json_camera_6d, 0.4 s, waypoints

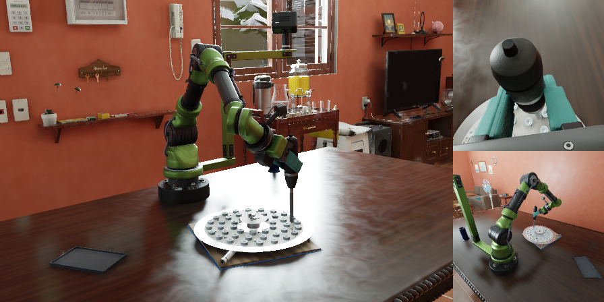R 163 34 1180, 61 46 64, 67 13 -73, 37. Camera 1228, -3 -98 -21
{"arm": {"position": [0.163, 0.034, 1.180], "rotation": [0.422, -0.877, 0.228, 0.670, 0.132, -0.731], "gripper": 0.037}}

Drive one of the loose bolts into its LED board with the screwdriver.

{"arm": {"position": [0.164, 0.039, 1.181], "rotation": [0.422, -0.877, 0.228, 0.671, 0.134, -0.729], "gripper": 0.027}}
